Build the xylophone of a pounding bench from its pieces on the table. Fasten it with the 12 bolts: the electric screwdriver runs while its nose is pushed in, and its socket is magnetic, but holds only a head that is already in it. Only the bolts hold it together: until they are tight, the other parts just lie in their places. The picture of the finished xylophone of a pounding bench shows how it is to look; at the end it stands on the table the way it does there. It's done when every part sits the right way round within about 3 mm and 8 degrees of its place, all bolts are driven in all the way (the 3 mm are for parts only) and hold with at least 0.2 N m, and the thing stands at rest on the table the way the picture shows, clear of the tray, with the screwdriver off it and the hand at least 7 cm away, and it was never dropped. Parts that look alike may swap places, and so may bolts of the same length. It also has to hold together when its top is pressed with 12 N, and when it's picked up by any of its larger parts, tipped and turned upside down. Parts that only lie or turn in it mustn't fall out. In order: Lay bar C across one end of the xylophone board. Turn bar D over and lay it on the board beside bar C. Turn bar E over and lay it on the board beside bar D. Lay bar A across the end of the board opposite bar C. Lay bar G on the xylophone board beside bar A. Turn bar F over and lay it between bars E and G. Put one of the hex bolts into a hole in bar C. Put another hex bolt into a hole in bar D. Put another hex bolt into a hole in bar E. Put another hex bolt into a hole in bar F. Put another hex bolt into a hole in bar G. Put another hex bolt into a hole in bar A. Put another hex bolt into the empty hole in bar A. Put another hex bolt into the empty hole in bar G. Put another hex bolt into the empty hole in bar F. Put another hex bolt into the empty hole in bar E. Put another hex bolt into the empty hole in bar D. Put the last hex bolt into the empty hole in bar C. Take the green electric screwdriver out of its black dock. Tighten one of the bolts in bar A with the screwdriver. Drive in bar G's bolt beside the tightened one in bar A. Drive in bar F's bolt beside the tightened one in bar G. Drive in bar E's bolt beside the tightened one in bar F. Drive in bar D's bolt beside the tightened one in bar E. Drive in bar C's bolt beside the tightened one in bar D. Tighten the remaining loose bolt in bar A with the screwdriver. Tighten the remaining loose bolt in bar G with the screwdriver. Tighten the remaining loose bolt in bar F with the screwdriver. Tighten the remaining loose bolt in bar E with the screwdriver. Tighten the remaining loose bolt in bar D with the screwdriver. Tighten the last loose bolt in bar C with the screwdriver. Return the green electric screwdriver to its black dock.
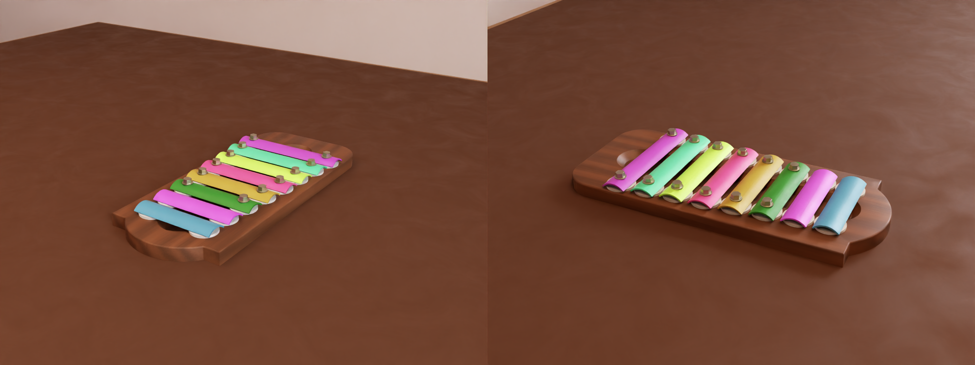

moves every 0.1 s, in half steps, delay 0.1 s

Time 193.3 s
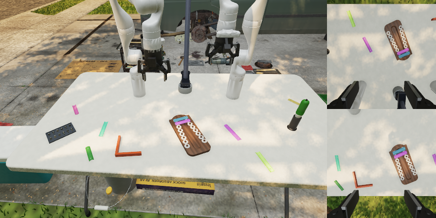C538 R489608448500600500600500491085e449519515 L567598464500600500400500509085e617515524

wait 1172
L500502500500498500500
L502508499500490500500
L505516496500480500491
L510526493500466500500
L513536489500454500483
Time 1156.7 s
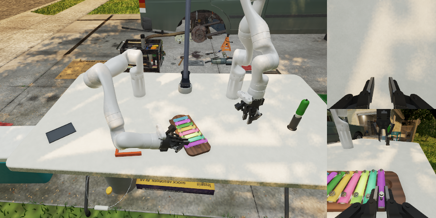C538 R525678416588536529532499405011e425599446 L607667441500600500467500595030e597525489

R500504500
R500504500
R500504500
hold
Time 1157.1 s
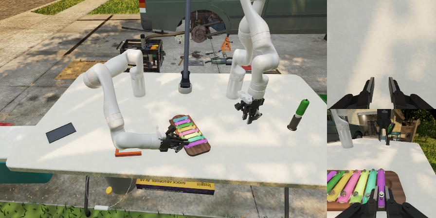C538 R525678416589536529532498405011e425599446 L607667441500600500467500595030e597525489

R500504500
hold
R500504500
hold
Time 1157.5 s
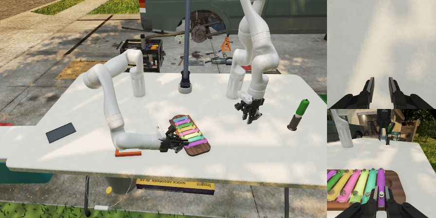C538 R525679416589536529532498405011e425600446 L607667441500600500467500595030e597525489

R500502500
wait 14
R500502500
hold
R500504500
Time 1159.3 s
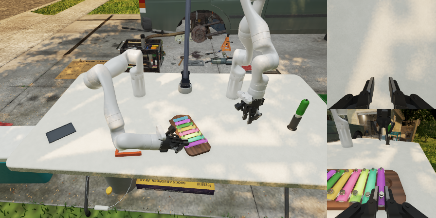C538 R525680416589536529532498405011e425600446 L607667441500600500467500595030e597525489

R500504500
R500506500
hold
R500504500
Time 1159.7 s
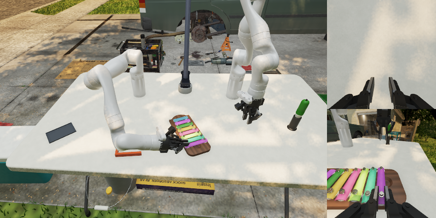C538 R525680416589536529532498405011e425601446 L607667441500600500467500595030e597525489

hold
R500502500
R500502500
hold
R500504500
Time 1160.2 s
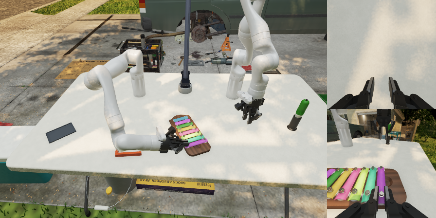C538 R525681416589536529532498405011e425601446 L607667441500600500467500595030e597525489

hold
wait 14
R500504500500500500514
R500502500500500500505
hold
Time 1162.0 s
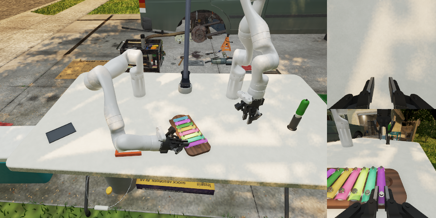C538 R525681416589536529532498405011e425602446 L607667441500600500467500595030e597525489

hold
hold
hold
hold
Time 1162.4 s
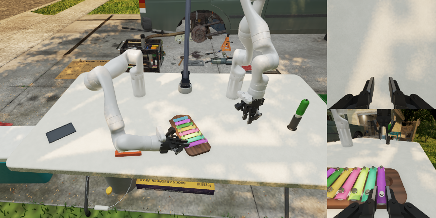C538 R525681416589536529532498405016e425602446 L607667441500600500467500595030e597525489

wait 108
R500498500 L500498500500500500503
R500490500 L504490500500502500500
R499478503501500502495 L511478499500506500509
R495464518499504503500 L521460501500514500500
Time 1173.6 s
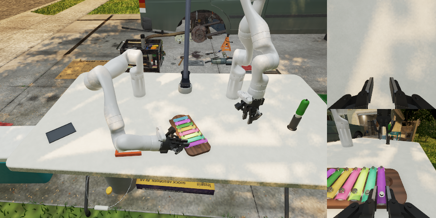C538 R525681417589536529532498405016e425601446 L607666442500600500468500595033e597525490

R491458536499508503492 L530446503500520500509
R485460556499512503500 L537432502500524500500
R483466569500512504495 L538428501502526499507
R482474580500514504500 L541424502502528499500
